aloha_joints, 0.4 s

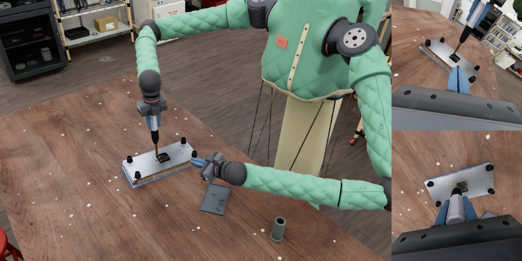R joints 71 47 -78 110 -103 92 -17, 724 -187 219, 0 0 -100, -98 19 0, 29. L joints 42 48 -68 111 -71 24 -42, 675 25 139, 19 -93 -31, -93 -28 25, 2. Torso joints 753. Base. Camera 1261 791 1061, -48 -62 -62, -79 61 0
[0.734, 0.843, -1.195, 1.940, -1.239, 0.416, -0.737, 0.02, 1.241, 0.815, -1.369, 1.926, -1.806, 1.610, -0.296, 0.27, 0.753, 0.000, 0.000, 0.000]

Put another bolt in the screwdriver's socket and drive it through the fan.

[0.535, 0.746, -0.951, 1.893, -1.065, 0.490, -1.249, 0.00, 1.238, 0.814, -1.371, 1.924, -1.810, 1.607, -0.296, 0.17, 0.753, 0.000, 0.000, 0.000]
